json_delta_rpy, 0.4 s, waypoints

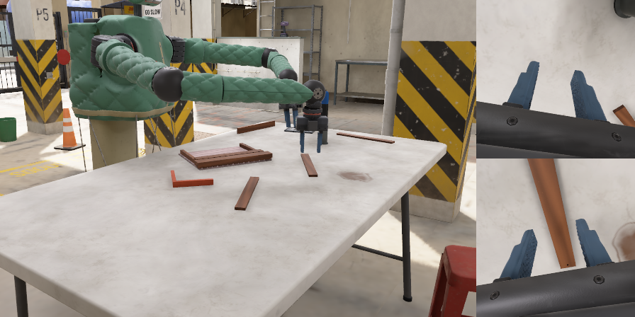R 956 -192 71, 0 -1 -100, 92 39 0, 49. L 762 173 83, 16 -9 -98, 86 -47 18, 40. Base. Camera 1387 -1719 470, -41 87 -27, 90 43 0

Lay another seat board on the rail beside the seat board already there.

{"right": {"position": {"x": -12.8, "y": 28.8, "z": -56.0}, "rotation": {"roll": 0.4, "pitch": 0.2, "yaw": 0.5}}, "left": {"position": {"x": 0.0, "y": 0.2, "z": 0.0}}, "base": {"forward": 0.0, "left": -0.1, "turn_left": 0.0}}
